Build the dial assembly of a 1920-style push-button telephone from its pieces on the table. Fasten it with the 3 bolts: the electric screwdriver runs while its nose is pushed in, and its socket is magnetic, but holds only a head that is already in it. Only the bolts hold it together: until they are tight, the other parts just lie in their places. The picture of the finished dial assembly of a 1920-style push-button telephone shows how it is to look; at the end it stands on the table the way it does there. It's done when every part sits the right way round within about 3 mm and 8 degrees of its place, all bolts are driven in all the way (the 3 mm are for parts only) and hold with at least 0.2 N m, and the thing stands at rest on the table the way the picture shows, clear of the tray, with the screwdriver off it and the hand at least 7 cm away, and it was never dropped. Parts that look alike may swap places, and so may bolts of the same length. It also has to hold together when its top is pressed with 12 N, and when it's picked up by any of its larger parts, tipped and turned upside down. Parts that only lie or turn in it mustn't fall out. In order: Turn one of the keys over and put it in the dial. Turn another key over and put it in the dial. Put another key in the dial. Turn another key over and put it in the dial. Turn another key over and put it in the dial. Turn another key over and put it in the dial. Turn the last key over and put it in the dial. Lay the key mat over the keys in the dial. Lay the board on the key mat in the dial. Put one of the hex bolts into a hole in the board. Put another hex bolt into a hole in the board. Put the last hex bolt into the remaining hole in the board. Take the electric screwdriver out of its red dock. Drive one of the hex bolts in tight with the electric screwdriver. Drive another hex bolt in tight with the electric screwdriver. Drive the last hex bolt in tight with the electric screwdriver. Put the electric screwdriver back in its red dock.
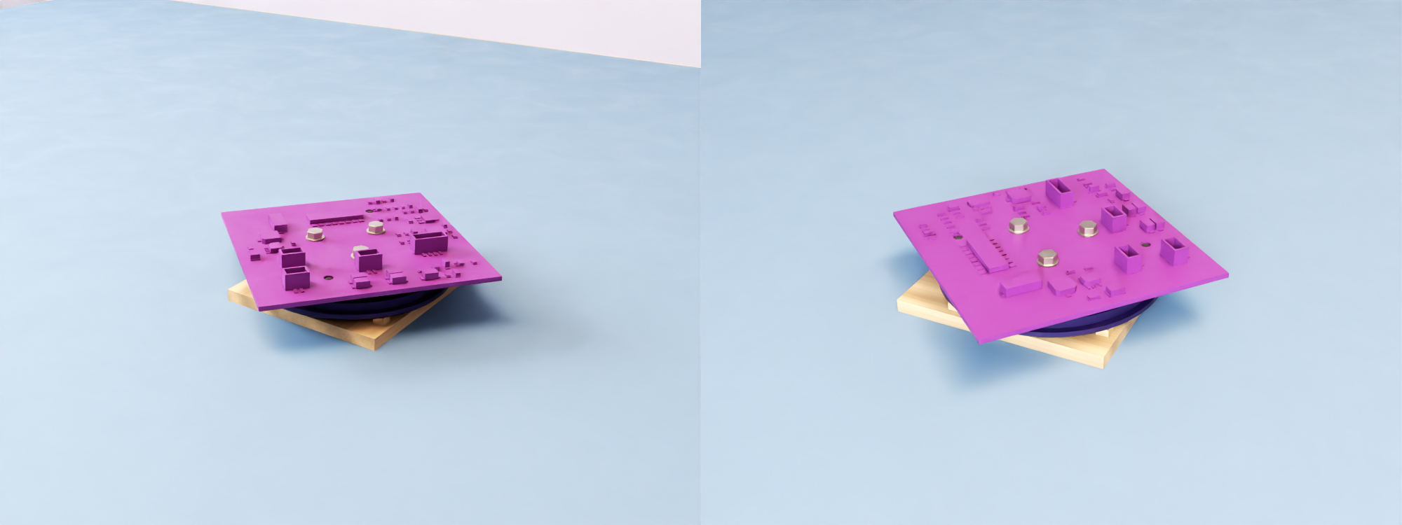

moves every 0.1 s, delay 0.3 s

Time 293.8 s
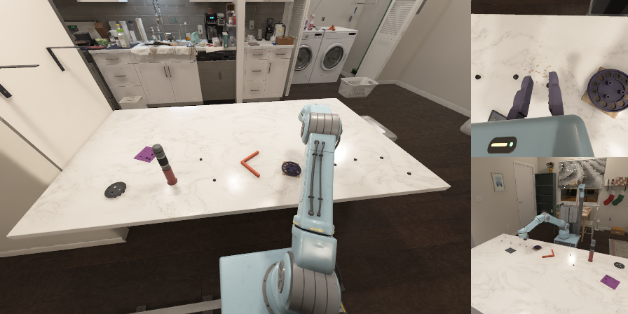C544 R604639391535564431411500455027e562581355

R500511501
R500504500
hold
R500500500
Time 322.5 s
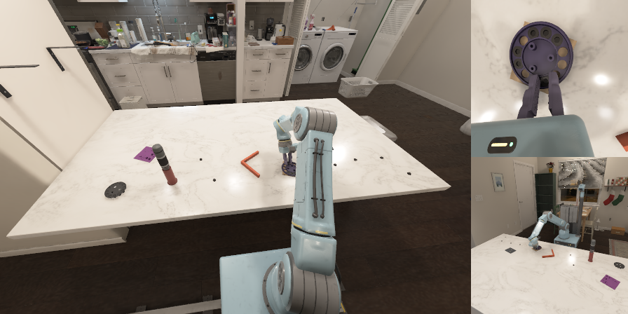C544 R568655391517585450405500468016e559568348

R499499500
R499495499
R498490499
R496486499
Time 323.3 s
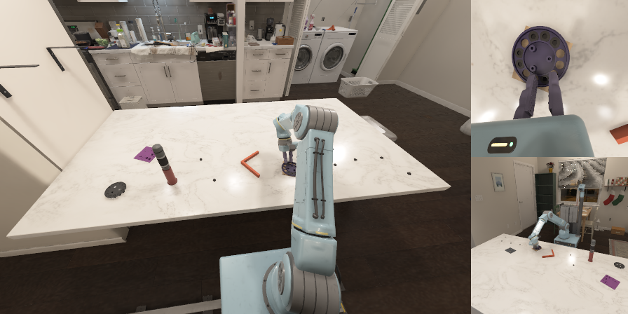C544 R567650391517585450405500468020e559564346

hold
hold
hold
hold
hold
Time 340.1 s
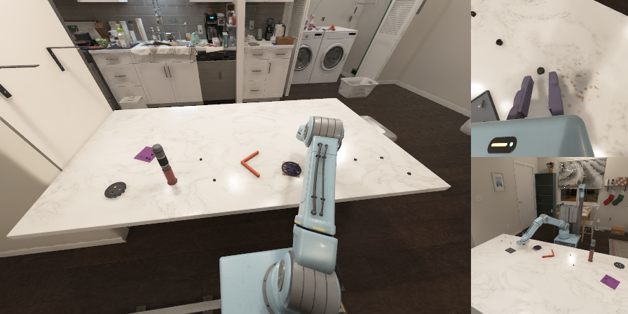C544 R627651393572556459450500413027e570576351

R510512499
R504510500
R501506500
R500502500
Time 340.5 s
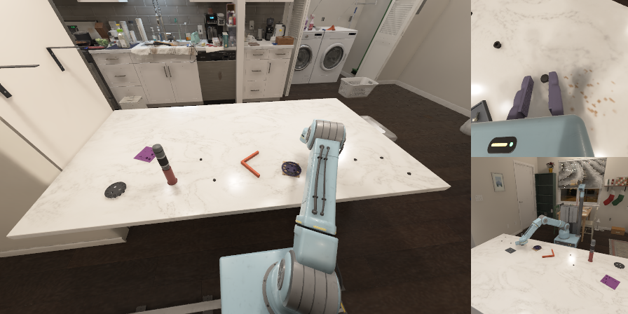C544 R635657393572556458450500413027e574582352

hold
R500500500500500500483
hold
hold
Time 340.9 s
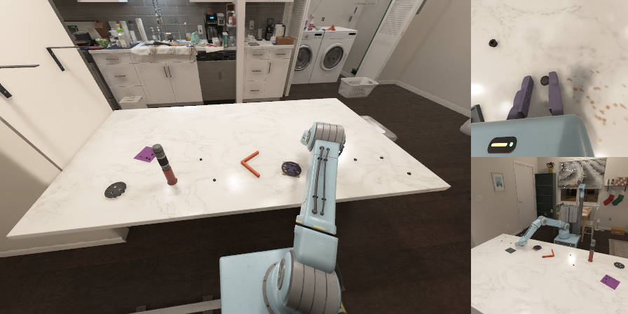C544 R635659393572556459450500413027e575583352

hold
hold
hold
hold
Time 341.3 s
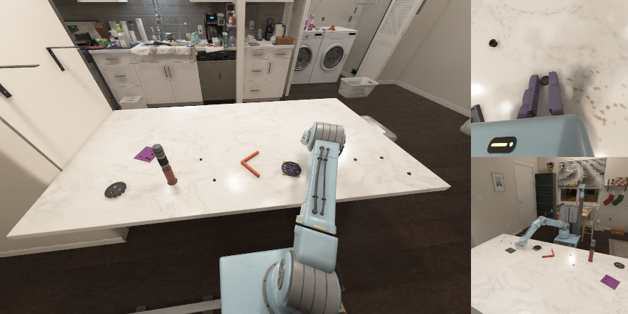C544 R635659393572556459450500413015e575583352

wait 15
R500497500
R499487500500500501500
R497477500502501503500
R491480501505504507500
R487488502507507512500
R486497502509508514490
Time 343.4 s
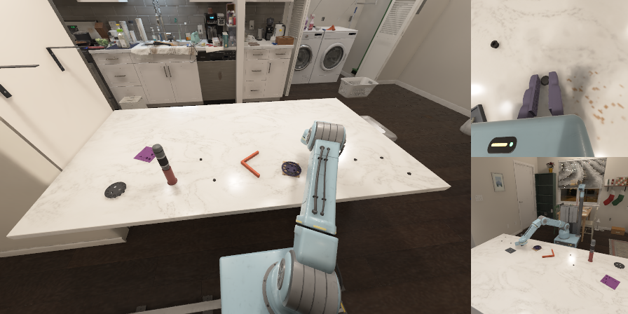C544 R635655393572556459450500413015e574579350

R485501502510508514500
R485502502510508513500
R485502503510508513500
R485502502511507512500
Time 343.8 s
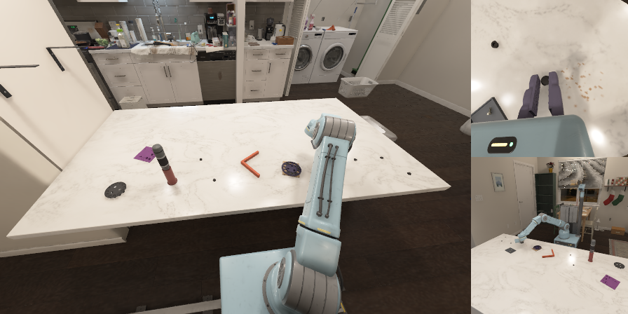C544 R629651394556573460442500419015e578573346

R484502503512507512500
R484502504512508512500e517491485
R484502504512508512500
R485501503512508512500
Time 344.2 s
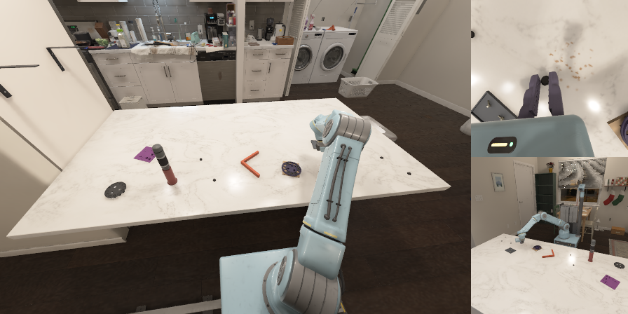C544 R622651395537587468433500426015e583569341

R484501504512507511500
R485501504513507510500
R484501504514508510500
R485501504514508510500
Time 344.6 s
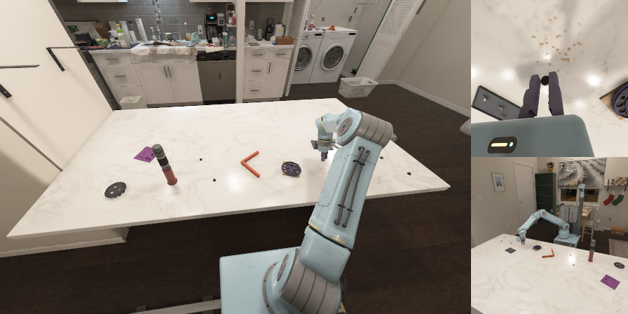C544 R615652396517597481425500434015e590565335

R485500504514508510500
R486500504514508509500
R486500504514507509500
R486500505514507508500
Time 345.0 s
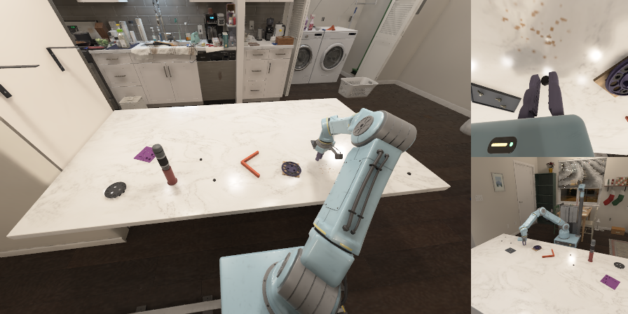C544 R608653398501600500417501444015e595561327

R486500504515508508500
R486499504515508507500
R487499505515507507500
R486499506515507507500
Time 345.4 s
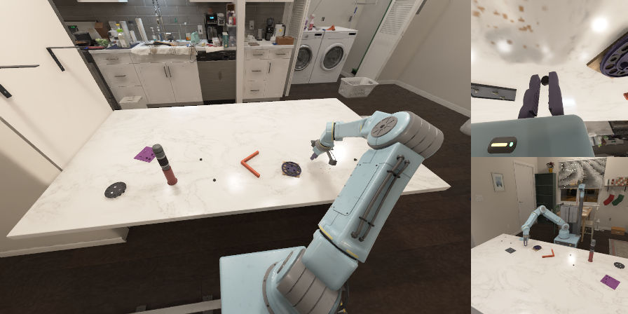C544 R602653400489597522411500454015e600558320

R488502504514507506500
R492508502511505504500
R496515501507503502500
R498516501
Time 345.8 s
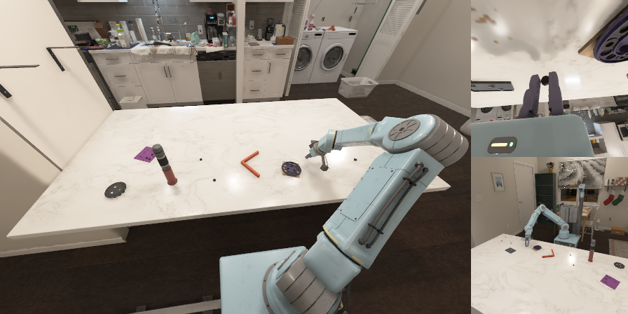C544 R596652402483589542407500463015e604557316

R498514500500500500515
R499508500500500500508
R500503500
hold
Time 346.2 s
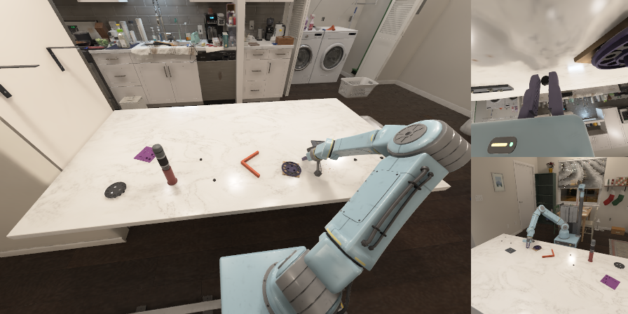C544 R594658403482583553405500468015e607561316

R500500501499500500500
R499493502497501499500
R499487503493502498500
R499490502488503496500
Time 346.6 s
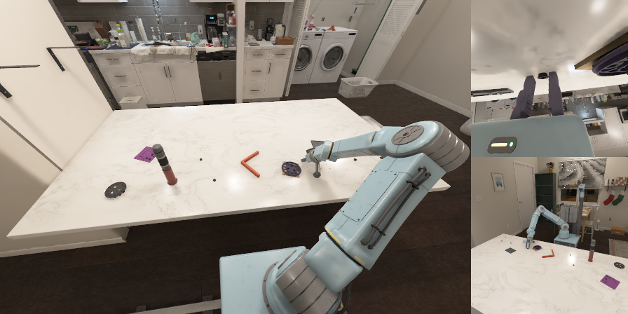C544 R594659403482583553405500468023e607561316

R500497501485503495500
R499500501483504495500
R500500500483504496500
R499499499483504496500
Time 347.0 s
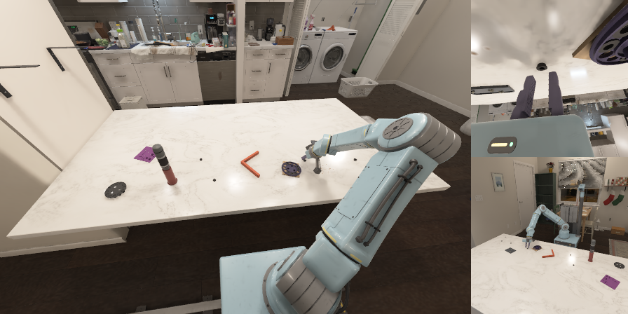C544 R593656403487590542404500471023e596556321

R500499498483504496500
R499499500482504496500
R500500500482504496500
R499500500482504496500
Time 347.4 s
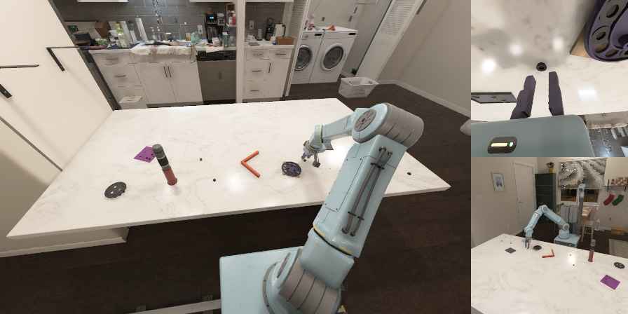C544 R593655403495598518403500477023e586557330

R499499499482504497500
R499499499482504498500
R499499499483504498500
R498499500482504498500
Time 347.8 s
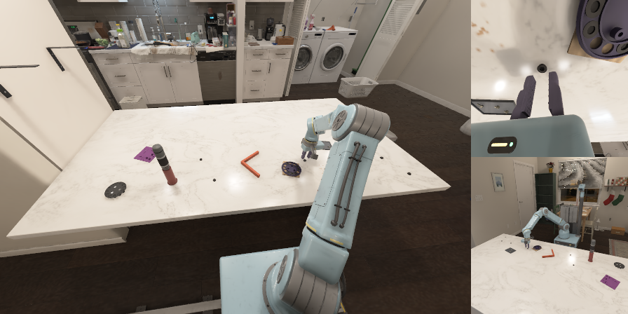C544 R593655403501600492401500484023e579563339

R498498500482504498500
R498498499483504499500
R498498499486503499500
R499499499489502499500
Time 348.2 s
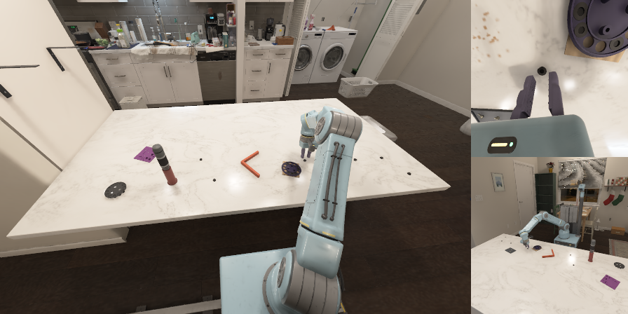C544 R592654403504594466401500490023e574575349

R500500499493502500500
hold
hold
hold
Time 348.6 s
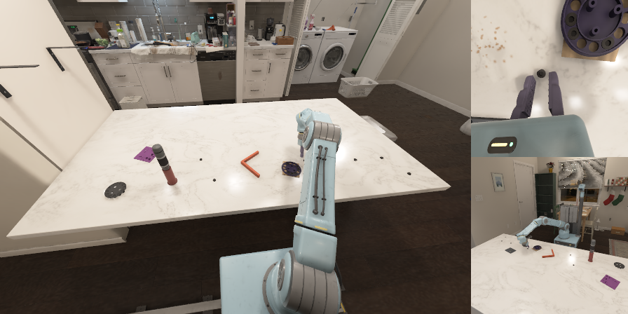C544 R592653402503586448400500494023e571584354

hold
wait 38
R500501500500497500500
R501502498500493500500
R503503496500489500500
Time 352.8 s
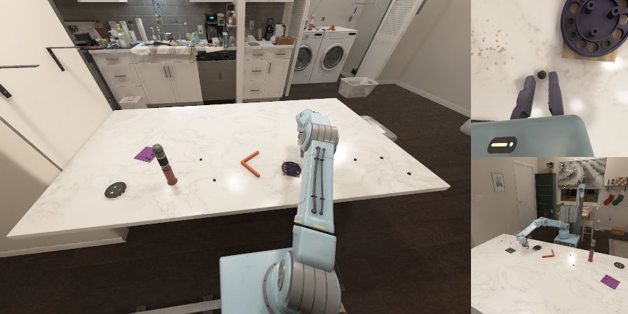C544 R592653402503585447400500495023e571585354

R504503495500486500500
R504504496500485500500
R504504497500487500500
R503506498500490500500
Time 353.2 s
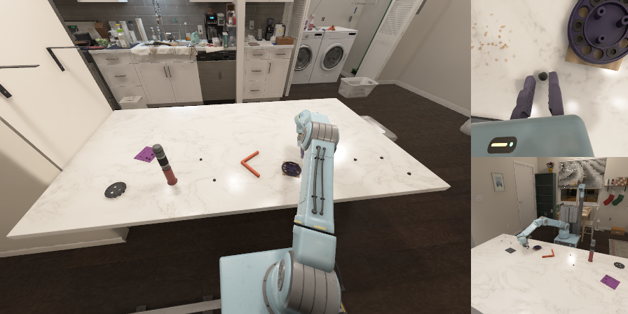C544 R593654401509585448402500483023e571583354

R502509498500494499500
R500508499
R500504500
hold
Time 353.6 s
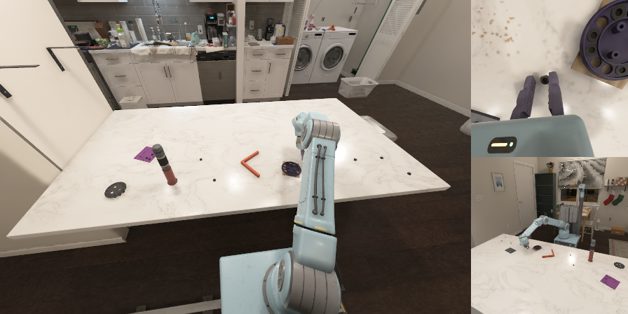C544 R594657400519585450406500465023e569580353

hold
R500500500500500500489
hold
hold
R500500500500500500493
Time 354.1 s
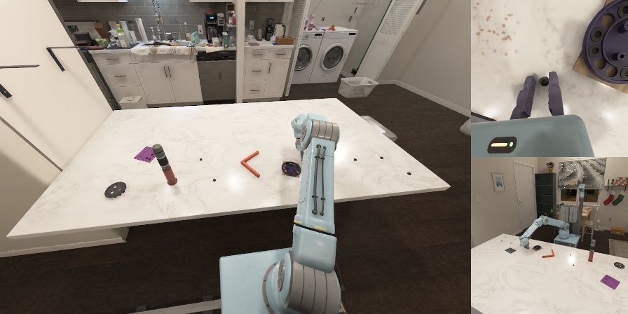C544 R594658400519585450406500465023e569581353

hold
hold
hold
hold
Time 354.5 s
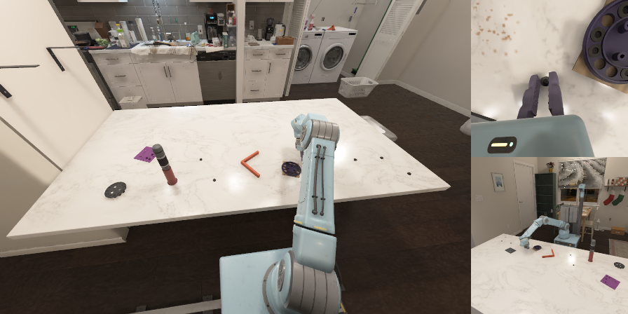C544 R594658400519585450406500465016e569581353

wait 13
R499495500
R499484500500501500500
R495476498500504500500e500487494
R487476496500509501500
R480482495500514501500
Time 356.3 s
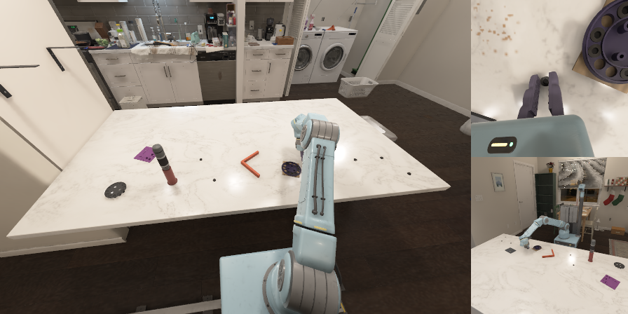C544 R594657400519585450406500465015e569579352

R477491493500517500500
R476498492499517500500
R476500492499518500500
R476501493500518500500
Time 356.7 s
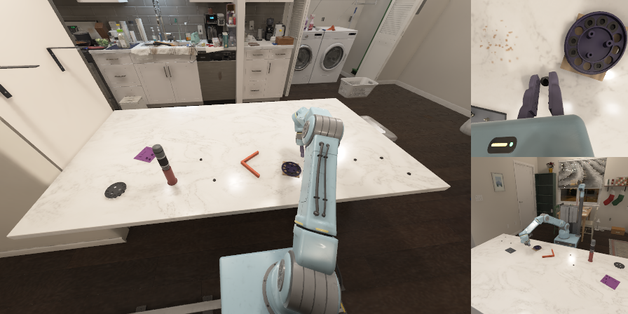C544 R588648398510585448402500480015e568573350

R477500493500518500500
R480503495500515500500
R487511498500508500500
R494512499500503501500
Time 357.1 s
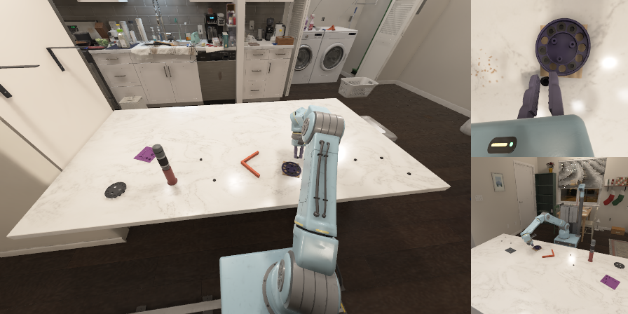C544 R577648394496585447400500508015e566570348

R498507500
R500502500
hold
hold
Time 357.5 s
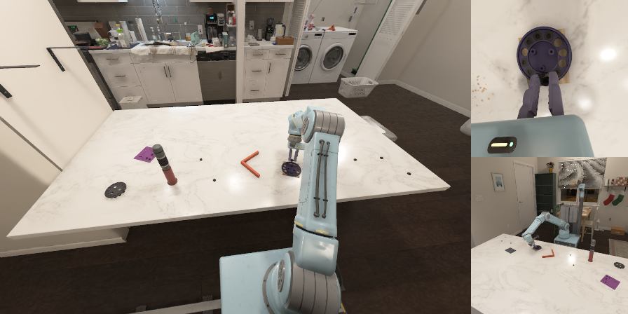C544 R572651393490585448402500519015e566571348

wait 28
R500503500500501500500
R499508499
R499510498
R499508499
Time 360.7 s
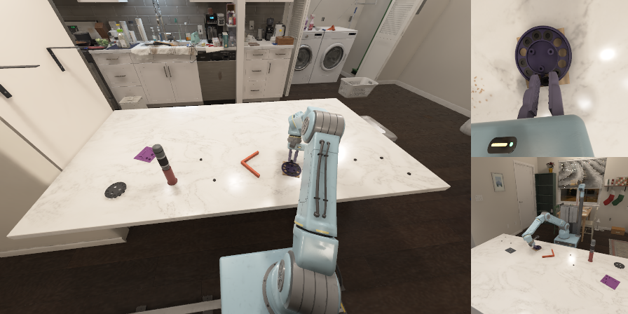C544 R572652393490585448402500519015e566571349

R500505500
hold
hold
hold
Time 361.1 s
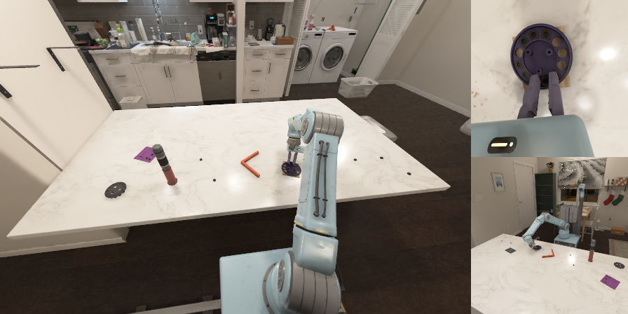C544 R572655393489585448402500520015e567572349

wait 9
R500501499500500500514
R500501499500500500504
hold
R500500500
R499498501
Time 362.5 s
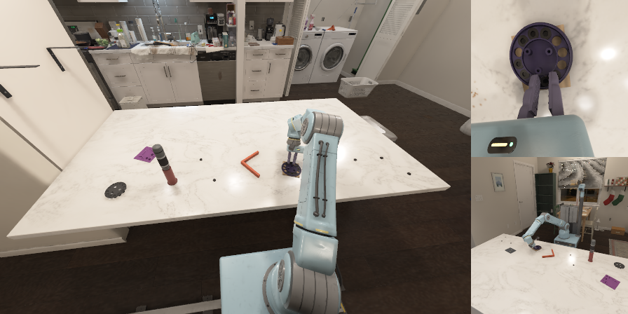C544 R572655393489585448402500520022e566572349

R498493500
R497489500
R494485501
R494486502
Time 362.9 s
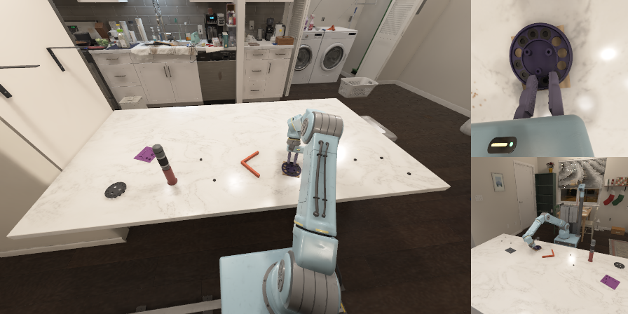C544 R572655393489585448402500520019e566571349

R496493501
hold
R500500500
hold
